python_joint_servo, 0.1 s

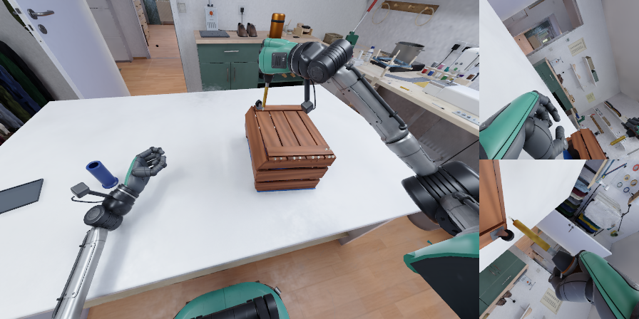R joints 57 52 -30 109 40 -44 -65, 678 -250 1094, 93 -34 -12, 32 94 -14, 0, tips 34 64 102, 20 39 66, 6 38 66, -10 34 62, -22 32 59. L joints 6 13 -4 101 112 -31 2, 548 104 880, 25 -95 20, -97 -26 0, 1, tips 17 -35 107, 18 -59 108, 7 -43 74, -10 -40 66, -21 -39 59. Torso joints 198. Base. Head -14 37. Camera 163 -21 1243, 65 -19 -74, -23 -97 4
right.servo_j([0.996, 0.904, -0.519, 1.909, 0.696, -0.775, -1.134])
right.gripper.move(0.000)
right.move_thumb(0.034, 0.064, 0.102)
right.move_index(0.020, 0.039, 0.066)
right.move_middle(0.006, 0.038, 0.066)
right.move_ring(-0.010, 0.034, 0.062)
right.move_little(-0.022, 0.032, 0.059)
left.servo_j([0.106, 0.234, -0.068, 1.761, 1.952, -0.545, 0.033])
left.gripper.move(0.001)
left.move_thumb(0.017, -0.035, 0.107)
left.move_index(0.018, -0.059, 0.108)
left.move_middle(0.007, -0.043, 0.074)
left.move_ring(-0.010, -0.040, 0.066)
left.move_little(-0.021, -0.039, 0.059)
torso.move(0.198)
base.move(0.000, 0.000, 0.000)
head.move(-0.240, 0.652)

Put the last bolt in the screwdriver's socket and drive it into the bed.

right.servo_j([0.988, 0.970, -0.493, 1.844, 0.768, -0.731, -1.177])
right.move_thumb(0.034, 0.065, 0.102)
right.move_index(0.021, 0.047, 0.057)
right.move_middle(0.005, 0.048, 0.059)
right.move_ring(-0.010, 0.044, 0.055)
right.move_little(-0.022, 0.039, 0.049)
left.servo_j([0.105, 0.234, -0.067, 1.762, 1.953, -0.545, 0.033])
